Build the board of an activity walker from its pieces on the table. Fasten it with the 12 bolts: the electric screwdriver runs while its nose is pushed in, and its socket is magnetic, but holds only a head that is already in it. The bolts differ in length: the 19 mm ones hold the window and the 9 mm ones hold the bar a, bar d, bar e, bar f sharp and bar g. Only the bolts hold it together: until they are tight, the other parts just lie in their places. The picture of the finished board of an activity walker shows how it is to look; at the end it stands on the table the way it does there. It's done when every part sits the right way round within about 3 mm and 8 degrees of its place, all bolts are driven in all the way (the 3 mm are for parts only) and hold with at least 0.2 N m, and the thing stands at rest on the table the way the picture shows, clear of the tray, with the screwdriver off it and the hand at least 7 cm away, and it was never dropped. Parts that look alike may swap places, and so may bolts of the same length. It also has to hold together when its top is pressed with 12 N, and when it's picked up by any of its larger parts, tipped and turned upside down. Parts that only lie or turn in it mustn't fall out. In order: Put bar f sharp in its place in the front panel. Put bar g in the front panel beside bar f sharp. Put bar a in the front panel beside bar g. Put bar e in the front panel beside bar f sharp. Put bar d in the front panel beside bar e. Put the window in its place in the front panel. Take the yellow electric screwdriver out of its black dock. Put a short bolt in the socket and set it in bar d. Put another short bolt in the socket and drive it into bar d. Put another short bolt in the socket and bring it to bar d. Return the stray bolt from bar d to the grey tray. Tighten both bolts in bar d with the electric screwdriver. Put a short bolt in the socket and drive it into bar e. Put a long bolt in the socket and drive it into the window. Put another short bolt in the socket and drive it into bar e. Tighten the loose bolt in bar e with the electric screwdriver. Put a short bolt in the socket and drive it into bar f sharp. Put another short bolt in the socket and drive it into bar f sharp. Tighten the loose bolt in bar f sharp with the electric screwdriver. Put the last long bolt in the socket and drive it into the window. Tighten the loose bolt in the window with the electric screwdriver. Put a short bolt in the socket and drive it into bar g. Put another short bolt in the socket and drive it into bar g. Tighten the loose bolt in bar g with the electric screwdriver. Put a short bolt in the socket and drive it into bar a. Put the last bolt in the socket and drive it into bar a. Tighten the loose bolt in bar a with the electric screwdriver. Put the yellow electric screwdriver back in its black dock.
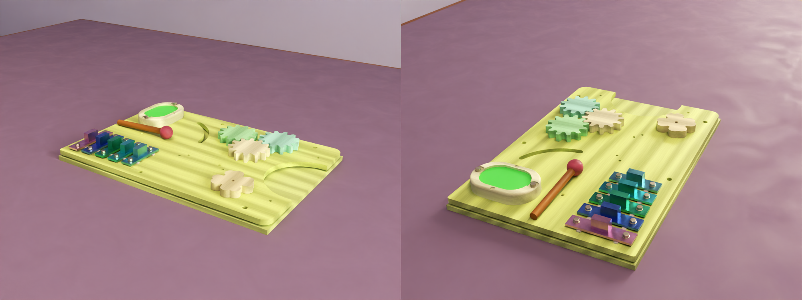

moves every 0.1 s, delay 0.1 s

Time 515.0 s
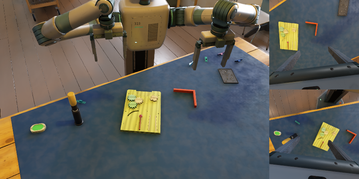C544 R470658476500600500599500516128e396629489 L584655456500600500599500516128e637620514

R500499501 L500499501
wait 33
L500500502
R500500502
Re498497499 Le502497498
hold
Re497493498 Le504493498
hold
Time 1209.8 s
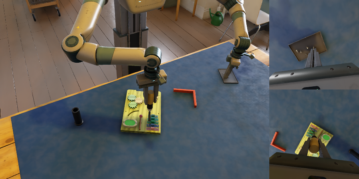C544 R518698440501600499404501472034e435631461 L652741536491600502475500403002e660645615

R499500501
hold
hold
hold
hold
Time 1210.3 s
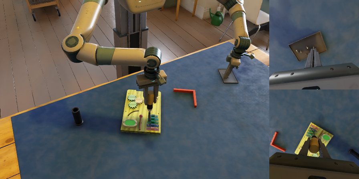C544 R518698440501600499404501472034e435632462 L652741536491600502475500403002e660645615

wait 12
R498499501
hold
R498500501
R499500500
hold
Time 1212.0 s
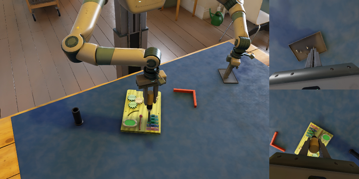C544 R517698440501600499404501472034e434632462 L652741536491600502475500403002e660645615

R500499501
R500499502
hold
R499499501
hold
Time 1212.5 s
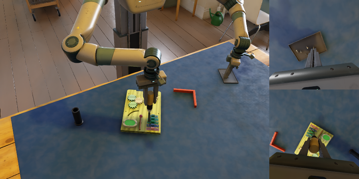C544 R517699440501600499404501472034e434632462 L652741536491600502475500403002e660645615

R499499500
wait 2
R499499501
hold
R499500501
hold
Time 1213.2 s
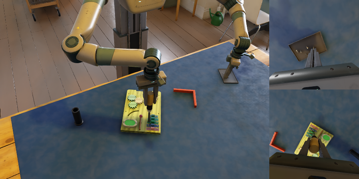C544 R517699440501600499404501472034e434632462 L652741536491600502475500403002e660645615

hold
hold
hold
hold
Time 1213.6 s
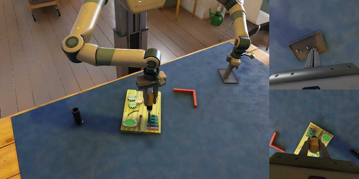C544 R517700440501600499404501472034e434632462 L652741536491600502475500403002e660645615

hold
hold
hold
hold
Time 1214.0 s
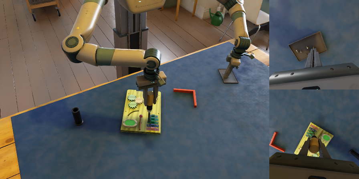C544 R517700440501600499404501472034e434632462 L652741536491600502475500403002e660645615

hold
hold
hold
hold
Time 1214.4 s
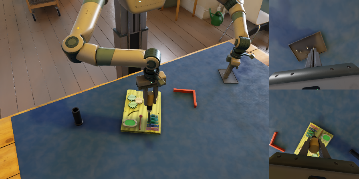C544 R517700440501600499404501472034e434632462 L652741536491600502475500403002e660645615

hold
hold
R499499501
R499502501
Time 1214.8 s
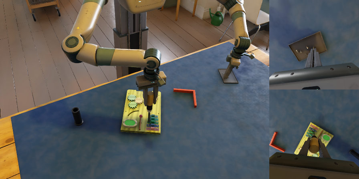C544 R517700440501600499404501472034e434632462 L652741536491600502475500403002e660645615

R499505501
R499508501
hold
hold
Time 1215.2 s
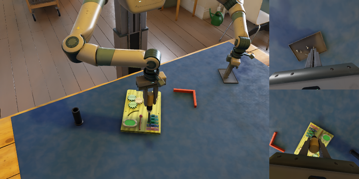C544 R517700440501600499404501472034e434633462 L652741536491600502475499403002e660645615

R499504501
hold
R499504501
R499505501
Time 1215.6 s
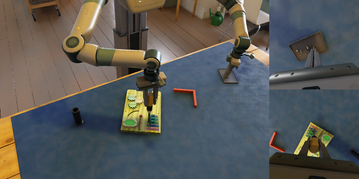C544 R517701440501600499404501472034e435633462 L652741536491600502475500403002e660645615

hold
hold
hold
R499505501
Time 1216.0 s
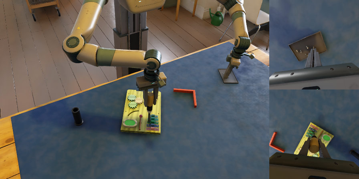C544 R518701440501600499404501472034e435633462 L652741536491600502475499403002e660645615

hold
R498505501
hold
R498505501
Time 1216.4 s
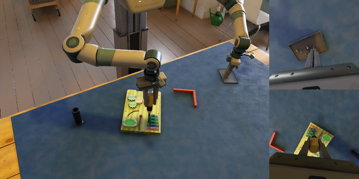C544 R518701440501600499404501472034e435633462 L652741536491600502475499403002e660645615

hold
R499505501
R499505501
hold
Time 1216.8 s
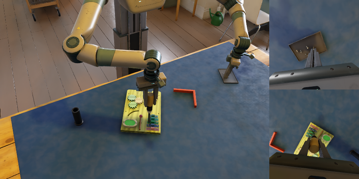C544 R517701440501600499404501472034e435633462 L652741536491600502475499403002e660645615

hold
hold
R498506501
hold
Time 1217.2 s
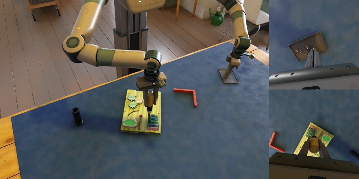C544 R518701440501600499404500472034e435633462 L652741536491600502475499403002e660645615

R498505501
hold
hold
hold
R499506501
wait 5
Re503519508
R498506501499500500500
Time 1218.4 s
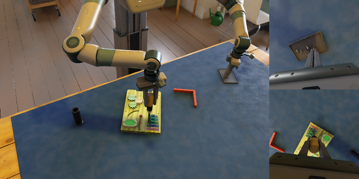C544 R518701440501600499404500472034e435633462 L652741536491600502475499403002e660645615

hold
hold
hold
hold
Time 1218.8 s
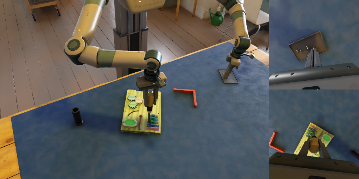C544 R518701440501600499404500472034e435637464 L652741536491600502475499403002e660645615

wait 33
R498504500500500500500
R497502499501500499500
R496500497503500498500
R494499494505500497500
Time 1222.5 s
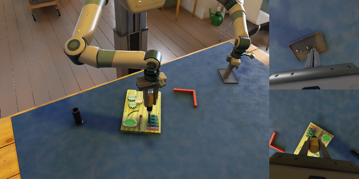C544 R517701440501600500404501472034e435637464 L652741536491600502475499403002e660645615

R493500491507500495500 L499496500
R491501489509500494500 L499491501
R490503487510500493500 L494483498498503500500
R490504487511501493500 L482475492495508502500
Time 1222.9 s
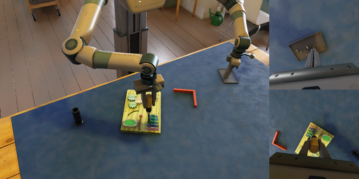C544 R516701437506600507404508472034e433636464 L652740536491600502475500403002e661645615

R490505487511500493500 L467474483492514503500
R489506486512500493500 L450480475488521505500
R489507486512500493500 L439488469484526505500
R489508487512500493500 L433494465481529505500
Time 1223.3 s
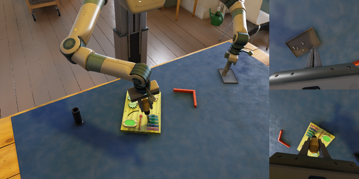C544 R513702432514597520405519474034e432636464 L643733531489599496463492407002e661643616

R490508488511500494500 L431497465480530504500
R492507490509500494500 L430497465479530503500
R493505493508500496500 L430497466479529502500
R495503496505500497500 L431497467478528500500
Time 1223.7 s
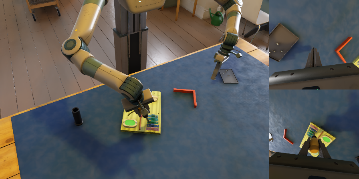C544 R510703427522591534407531478034e433637464 L622731520480596481436472428002e659648613

R497499498503500499500 L431497467477528499500
R498495500 L431496466476527498500
R499490501 L430495466476527497500
R499485502 L430495466475526495500
